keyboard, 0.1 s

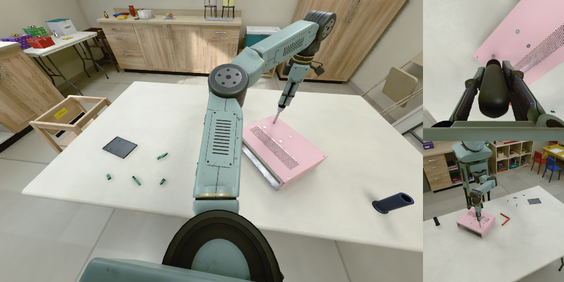R 317 338 541, 0 100 0, -31 0 -95, 32. Base. Camera 578, 0 75 66, 100 0 0

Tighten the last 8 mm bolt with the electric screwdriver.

> d1 r8 s4 x32
